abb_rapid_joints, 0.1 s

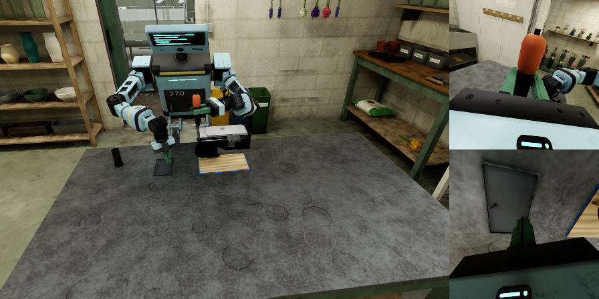R joints 107 22 -85 75 -101 77 -149, 609 -92 808, 9 14 -99, -38 92 9, 2. L joints 91 26 -36 79 -69 47 -48, 675 63 1114, 35 -94 0, -94 -35 0, 29. Torso joints 374. Base. Camera 1752 76 1593, -84 9 -54, 11 99 0
T_ROB_R: MoveAbsJ [106.8,21.9,-85.4,75.3,-100.5,77.3,-149.1], vmax, fine, tool0;
T_ROB_R: g_MoveTo 1.7;
T_ROB_L: MoveAbsJ [91.0,25.6,-36.4,79.2,-69.2,47.4,-47.8], vmax, fine, tool0;
T_ROB_L: g_MoveTo 29.0;
Set_torso [373.5];
Set_base [0.0,0.0,0.0];

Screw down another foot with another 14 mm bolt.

T_ROB_R: MoveAbsJ [104.7,25.5,-81.1,78.5,-98.0,74.0,-137.8], vmax, fine, tool0;
T_ROB_R: g_MoveTo 0.2;
T_ROB_L: MoveAbsJ [92.8,25.4,-36.9,79.6,-69.5,47.4,-45.8], vmax, fine, tool0;
T_ROB_L: g_MoveTo 0.5;
Set_base [-0.1,-0.1,0.0];
